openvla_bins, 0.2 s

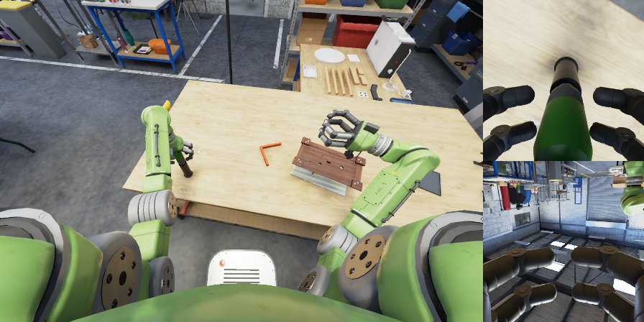R 258 -124 534, -82 -48 32, -58 69 -44, 13, tips 18 -14 131, 18 14 131, -18 15 131, -18 -14 131. L -283 -10 783, 2 54 84, -96 23 -12, 48, tips 18 32 131, 18 -32 130, -18 -32 130, -18 32 130. Base. Camera 799, 0 -55 -84

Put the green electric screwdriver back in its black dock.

128 128 128 128 128 128 26 128 128 128 128 128 128 128 128 128 128 128 128 128 114 106 128 128 128 97 128 128 128 128 128 128 128 128 128 128 128 128 128 128 128
